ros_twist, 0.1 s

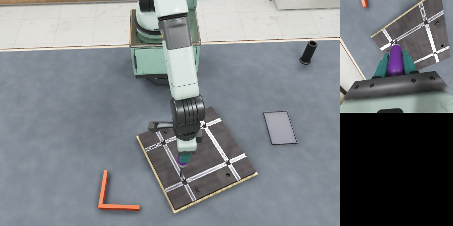R 515 36 186, -1 -1 -100, -100 -4 1, 34. Camera 1001 -31 1071, -58 3 -81, 5 100 0

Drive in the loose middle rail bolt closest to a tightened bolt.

twist: {linear: {x: 0.000, y: 0.000, z: 0.000}, angular: {x: 0.00, y: 0.00, z: 0.00}}
gripper: {position: 0.025}
